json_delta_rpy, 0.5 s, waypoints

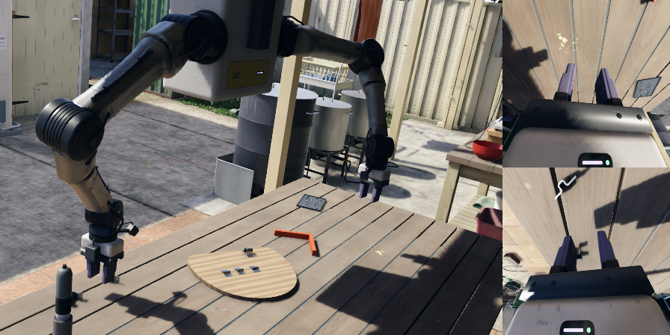R -43 -377 60, 0 0 -100, 99 13 0, 36. L 348 451 189, 0 0 -100, -98 18 0, 36. Base. Camera 885 -1315 801, -47 83 -30, 84 53 13

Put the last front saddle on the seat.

{"right": {"position": {"x": -18.5, "y": -33.1, "z": 1.8}, "rotation": {"roll": -0.2, "pitch": 0.1, "yaw": -4.3}}, "left": {"position": {"x": 0.2, "y": 0.3, "z": 0.1}, "rotation": {"roll": -0.4, "pitch": -0.7, "yaw": 0.1}}}
